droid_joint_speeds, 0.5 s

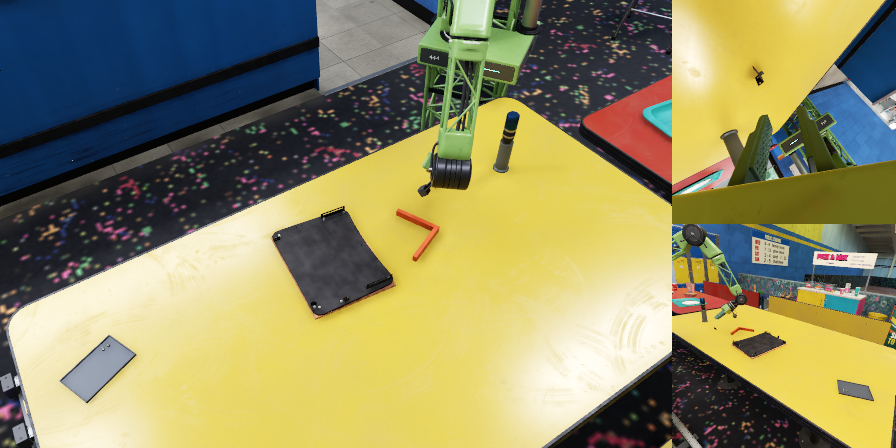R joints -14 53 98 -7 79 24, 707 132 852, -71 -30 -63, 7 -93 36, 33. Torso joints 630. Base. Camera 1944 438 1971, -60 -31 -73, -44 90 -3

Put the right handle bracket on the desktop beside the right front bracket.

[0.01, 0.21, -0.15, 0.04, 0.24, -0.62, 0.68, 0.000, 0.000, 0.000, 0.000]
